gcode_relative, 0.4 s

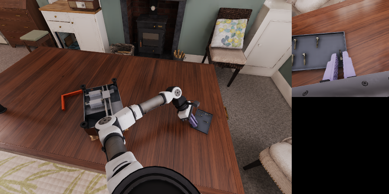R 688 -179 26, -26 -65 -72, -96 24 14, 12. Base. Head 11 48. Camera 247 15 689, 66 13 -74, 19 -98 0

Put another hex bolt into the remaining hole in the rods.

G91 G1 X-1.3 Y-2.3 Z-4.7
